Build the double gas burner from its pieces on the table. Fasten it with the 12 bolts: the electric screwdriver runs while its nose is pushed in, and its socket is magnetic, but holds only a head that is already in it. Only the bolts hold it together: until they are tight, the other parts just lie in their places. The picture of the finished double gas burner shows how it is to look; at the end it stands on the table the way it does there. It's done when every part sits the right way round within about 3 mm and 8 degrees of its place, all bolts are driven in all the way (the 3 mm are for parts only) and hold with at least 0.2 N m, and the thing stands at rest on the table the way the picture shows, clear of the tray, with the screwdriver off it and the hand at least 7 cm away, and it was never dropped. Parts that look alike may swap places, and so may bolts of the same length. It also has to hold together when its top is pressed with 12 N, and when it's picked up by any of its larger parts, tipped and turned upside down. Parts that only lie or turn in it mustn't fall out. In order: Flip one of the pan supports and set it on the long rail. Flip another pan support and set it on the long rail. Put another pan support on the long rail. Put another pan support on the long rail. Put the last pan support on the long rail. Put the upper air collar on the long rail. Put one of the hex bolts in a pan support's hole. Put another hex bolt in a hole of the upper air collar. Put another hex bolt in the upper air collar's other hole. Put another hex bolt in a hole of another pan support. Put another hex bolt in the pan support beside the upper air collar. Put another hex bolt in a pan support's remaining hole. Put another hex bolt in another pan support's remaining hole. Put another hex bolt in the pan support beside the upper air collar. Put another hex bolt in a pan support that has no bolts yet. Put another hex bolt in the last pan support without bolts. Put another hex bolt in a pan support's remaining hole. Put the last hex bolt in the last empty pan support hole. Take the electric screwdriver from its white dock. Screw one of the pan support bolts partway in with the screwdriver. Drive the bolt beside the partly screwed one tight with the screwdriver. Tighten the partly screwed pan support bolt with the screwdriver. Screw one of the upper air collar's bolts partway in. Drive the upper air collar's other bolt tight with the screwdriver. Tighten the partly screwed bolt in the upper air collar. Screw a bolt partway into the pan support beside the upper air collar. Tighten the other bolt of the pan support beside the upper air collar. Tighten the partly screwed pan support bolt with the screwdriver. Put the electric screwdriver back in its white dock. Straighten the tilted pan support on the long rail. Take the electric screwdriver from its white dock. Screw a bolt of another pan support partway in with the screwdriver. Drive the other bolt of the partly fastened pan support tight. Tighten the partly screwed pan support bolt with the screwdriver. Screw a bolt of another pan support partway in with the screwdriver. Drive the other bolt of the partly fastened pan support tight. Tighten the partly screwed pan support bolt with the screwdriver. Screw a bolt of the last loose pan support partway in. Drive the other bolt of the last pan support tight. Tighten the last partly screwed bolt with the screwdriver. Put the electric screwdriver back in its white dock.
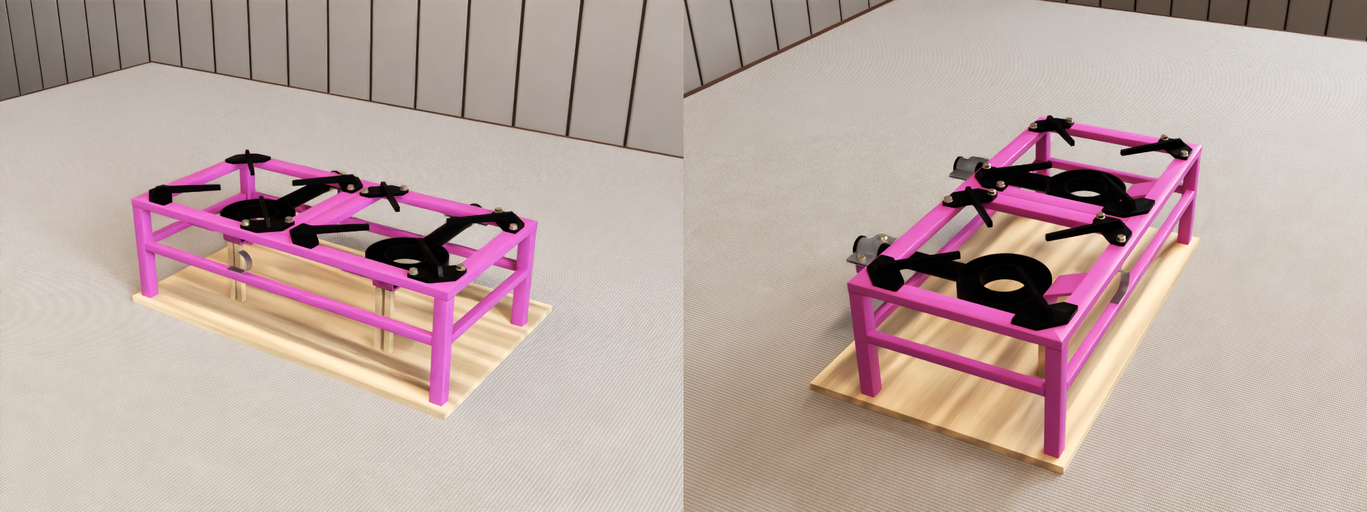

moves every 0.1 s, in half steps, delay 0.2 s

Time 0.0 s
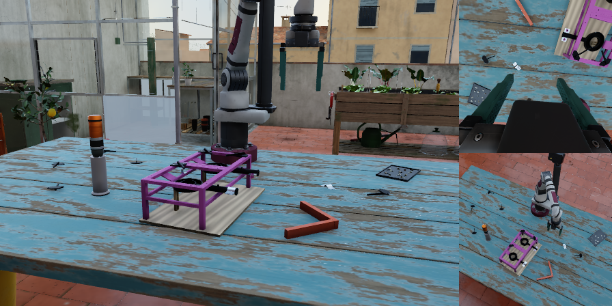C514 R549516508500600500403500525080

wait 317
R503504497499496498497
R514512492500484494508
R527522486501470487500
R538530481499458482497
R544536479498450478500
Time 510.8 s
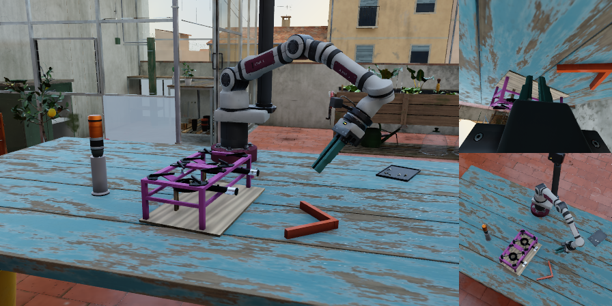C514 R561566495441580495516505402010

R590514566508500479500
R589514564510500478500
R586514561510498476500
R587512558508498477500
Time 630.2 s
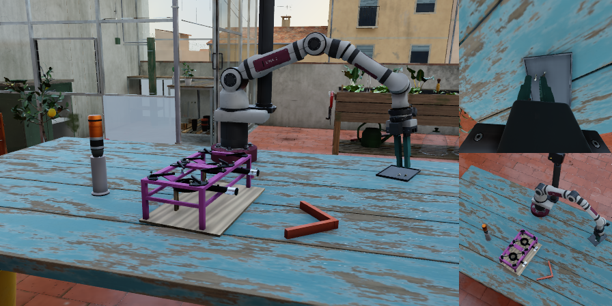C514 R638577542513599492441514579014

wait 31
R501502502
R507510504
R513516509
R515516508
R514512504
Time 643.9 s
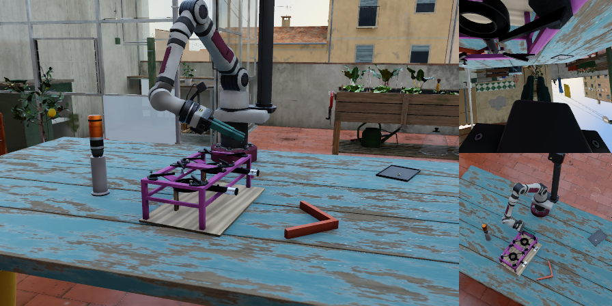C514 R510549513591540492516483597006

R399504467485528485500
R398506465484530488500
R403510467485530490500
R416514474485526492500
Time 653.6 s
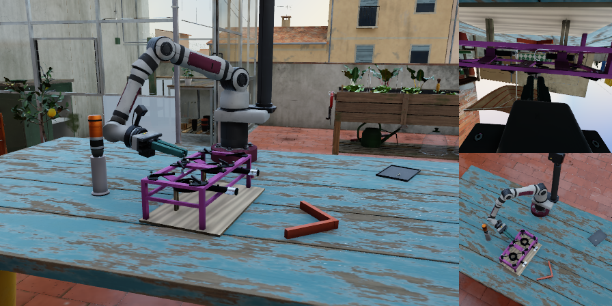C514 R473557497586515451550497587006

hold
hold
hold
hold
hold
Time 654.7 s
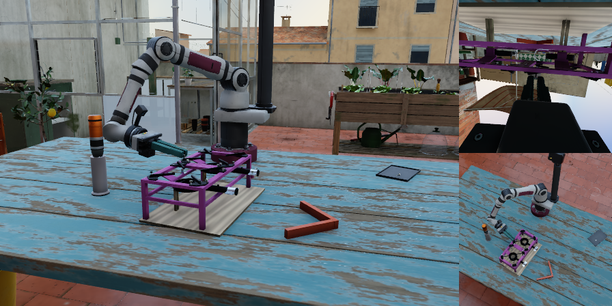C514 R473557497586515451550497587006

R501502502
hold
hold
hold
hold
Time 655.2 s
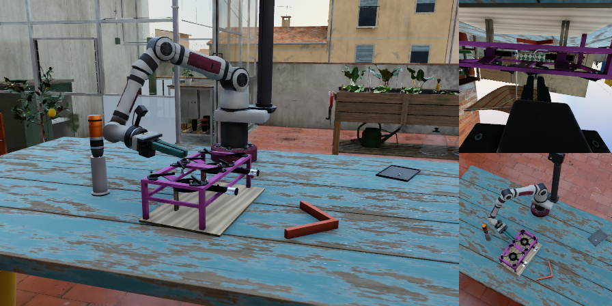C514 R473557497586515451550497586006

hold
R500500500498500501515
R500500500498500501505
hold
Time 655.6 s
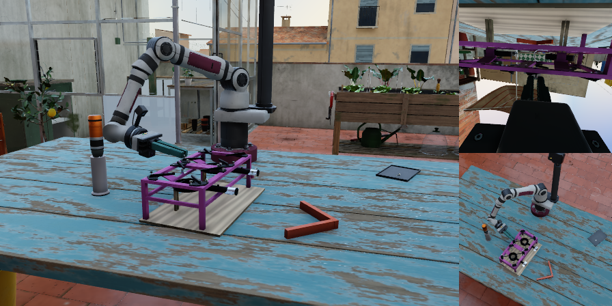C514 R473557497586515451550497587006

hold
hold
hold
hold
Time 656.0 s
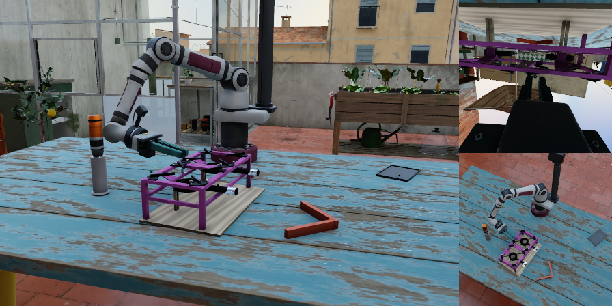C514 R473557497586515451550498587011

hold
hold
hold
hold
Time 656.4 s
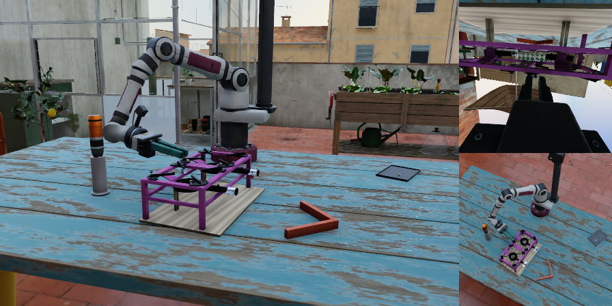C514 R473557497586515451550498587011

hold
hold
hold
hold
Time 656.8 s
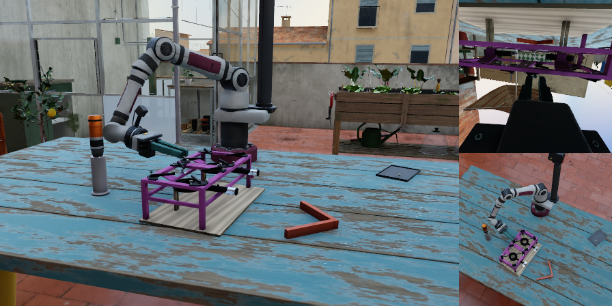C514 R473557497586515451550498587011

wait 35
R502496499
R506478500502498501500
R518462503504496505503
R549466505508486512500
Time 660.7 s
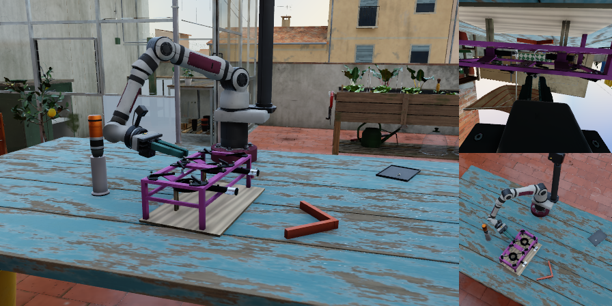C514 R473557497586515451550498587011

R581478508513474517500
R597492512517468522500
R602504516517466524500
R601508519515468525500
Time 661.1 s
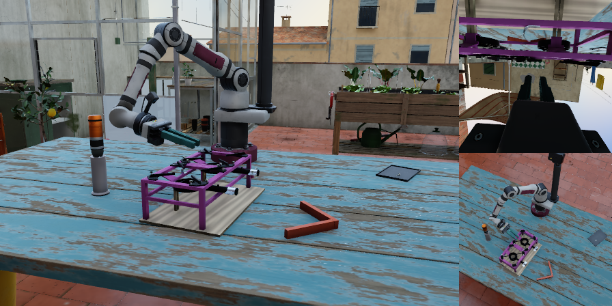C514 R484550498588525461541496591014

R602508523515468525500
R601506525515468525500
R596504524515470525500
R596504522513472523500
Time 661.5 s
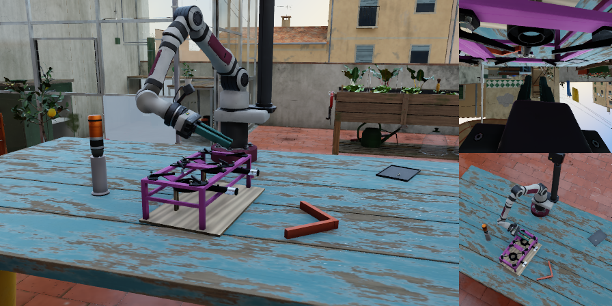C514 R506551502588546486520490597014

R598504522512474521500
R602506523515474523500
R603510525513474523500
R601512525511474524500
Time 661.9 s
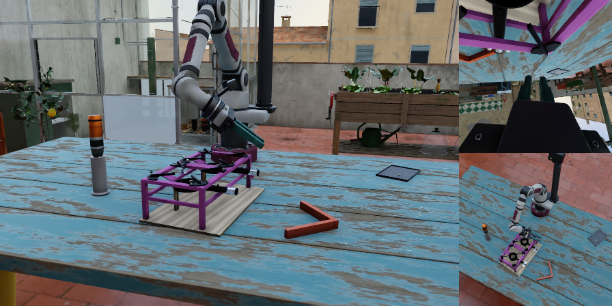C514 R528552507579561510502481598014

R599514528509474524500
R599516532505476526500
R599518532503476526500
R596520529501476527500
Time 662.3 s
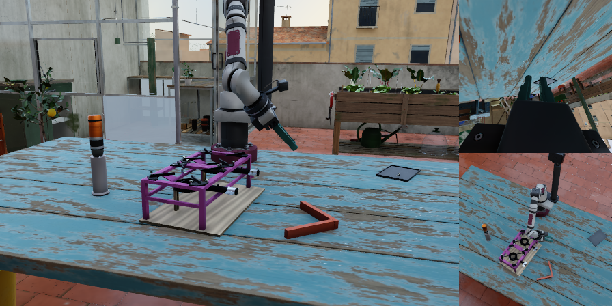C514 R550555512562573530487471595014

R593522525499478525500
R591526528496482524500
R592526532495482524500
R592520532492484523500
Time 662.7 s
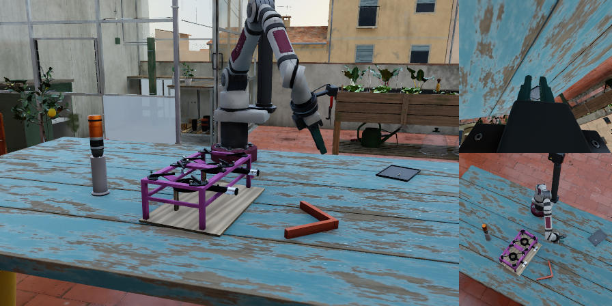C514 R571559519539583541477466591014

R590516530490488522500
R590520532488490522500
R593526534483490521500
R593528534480490518500
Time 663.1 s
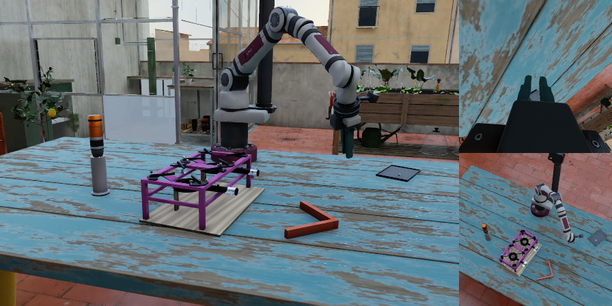C514 R591564526517590540473466590014

R591528534477490515500
R591528534472492512500
R591526534469492509500
R587524535470494504500
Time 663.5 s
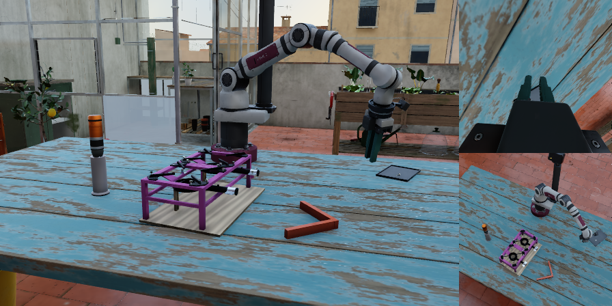C514 R610569533499596528470473592014

R581522537471494502500
R563522532477496498500
R544522523482498497500
R525514514
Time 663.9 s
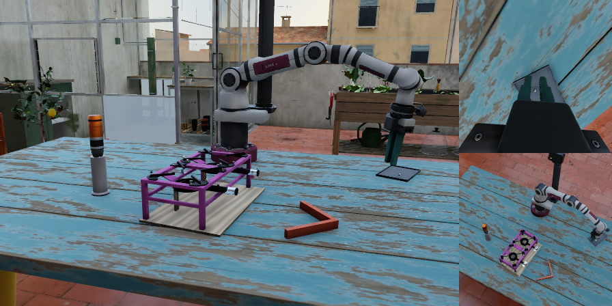C514 R629574541492599506467491594014

hold
R504500499
hold
hold
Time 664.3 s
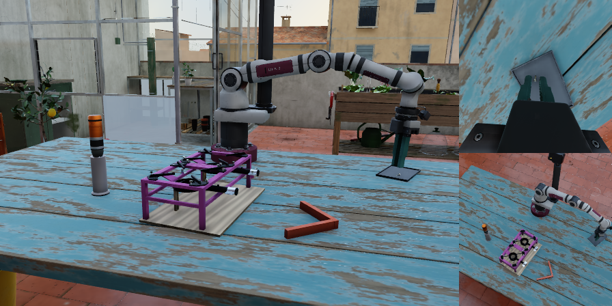C514 R634577544493600498466499594014

R500500500
hold
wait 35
R505504503
R512514507
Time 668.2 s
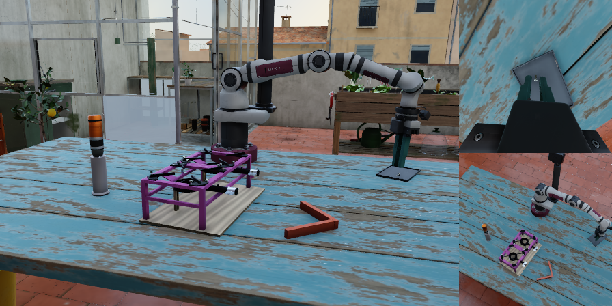C514 R635577544493600499466499594014

R515520508498502501500
R512518505
R509516504
R507516504
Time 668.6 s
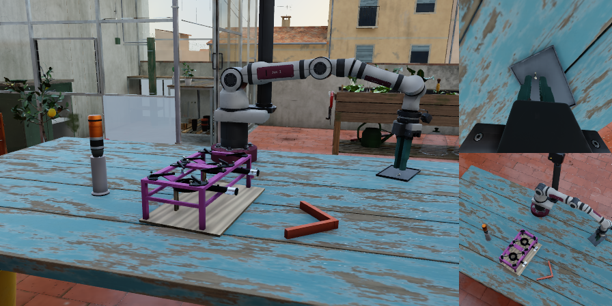C514 R637580545493600498467500594014

R505516503
R504516501
R504512499500502500500
R502506499
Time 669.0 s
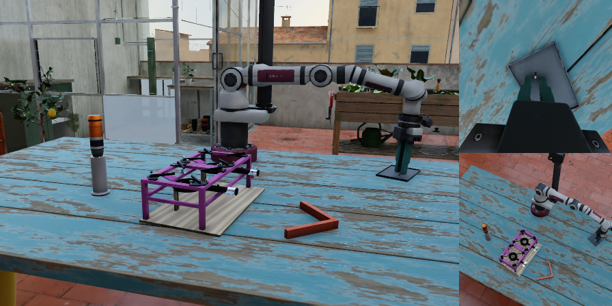C514 R638584546493600498467500594014

hold
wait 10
R500502500
R500504500
R500504500500500500486
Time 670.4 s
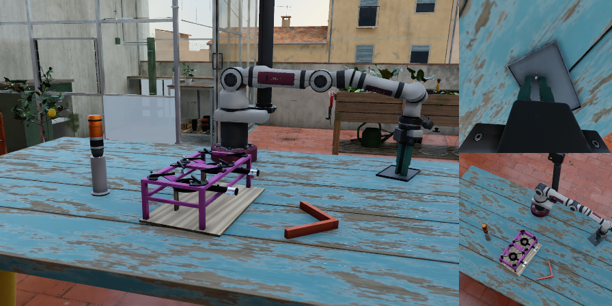C514 R639585546493600498468500595014

hold
hold
R499506502
hold
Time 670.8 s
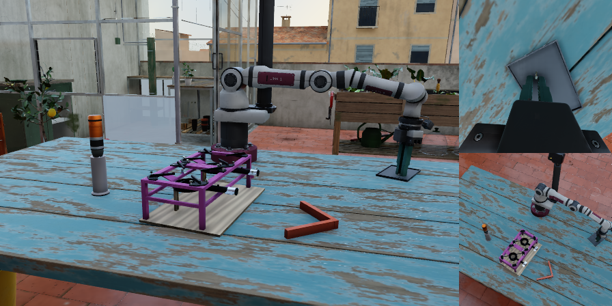C514 R639585546493600498468500595006

hold
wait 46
R495490497502500501500
R491468492504502501500
R473462472510506499500
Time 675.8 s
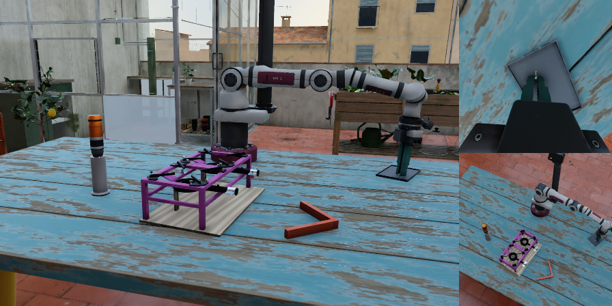C514 R639585546493600498468500595006

R447472446518510499500
R429480433524514495500
R422486433525516493500
R421488435524518489500
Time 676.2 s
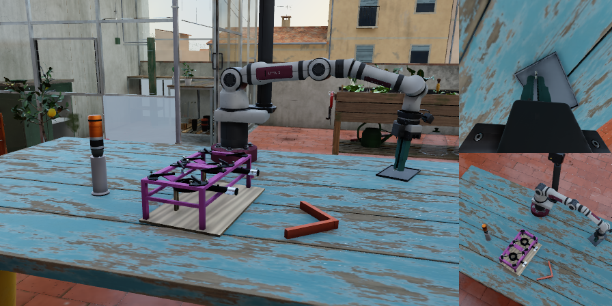C514 R633579539494600506471492596006

R420488438521520488500
R422486437516520485500
R424486437513518482500
R421486435508518479500
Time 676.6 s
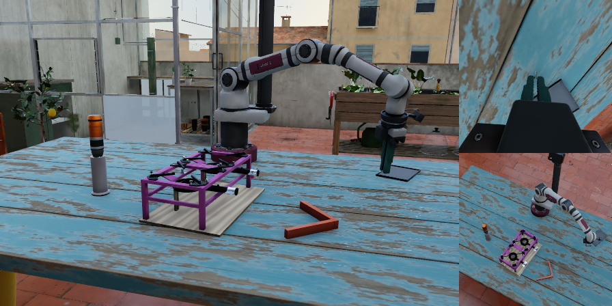C514 R615576525505597524483477596006

R419488436504520476500
R419488436500520477500
R420486438496520478500
R420482438492522479500
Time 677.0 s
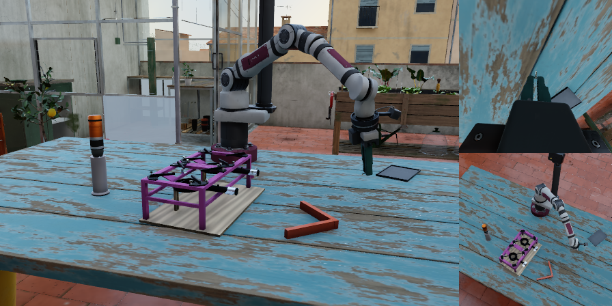C514 R598573511526592528493473596006

R415478435492524479500
R411476438492524479500
R413478444490526480500
R409480451491528482500
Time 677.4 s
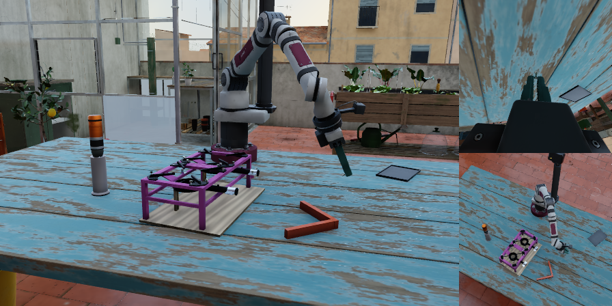C514 R580569497546587518505477597006

R404482457489528482500
R403482459489528482500
R403478459489528484500
R403476459487528485500
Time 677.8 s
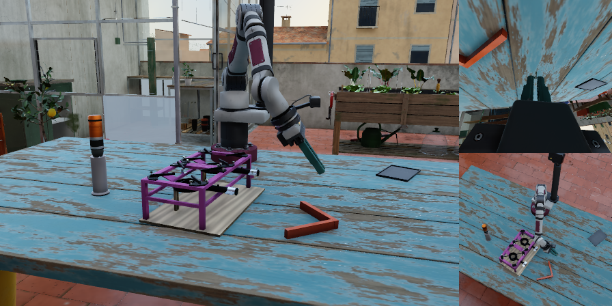C514 R559564486561580500523483596006

R402474464487528483500
R401476466485528484500
R403478465484528486500
R403478467484528486500
